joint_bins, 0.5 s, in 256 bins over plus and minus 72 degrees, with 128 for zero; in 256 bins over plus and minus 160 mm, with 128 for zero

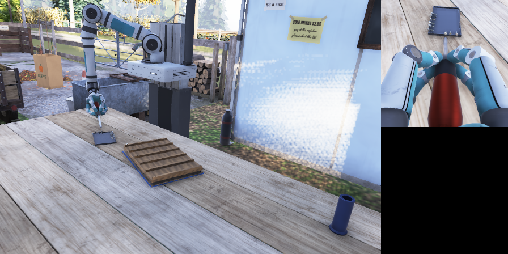R joints 40 59 122 75 67 -40, 430 -21 827, 39 83 -39, 43 -54 -72, 21, tips 0 -19 145, 18 -5 145, 11 15 145, -10 14 145, -16 -5 146. Torso joints 716. Base. Camera 1209 1268 1293, -73 -59 -34, -65 76 5

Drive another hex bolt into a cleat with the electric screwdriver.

123 129 129 134 128 127 10 128 128 128 128 128 128 128 128 128 128 128 128 128 128 128 128 128 128 128
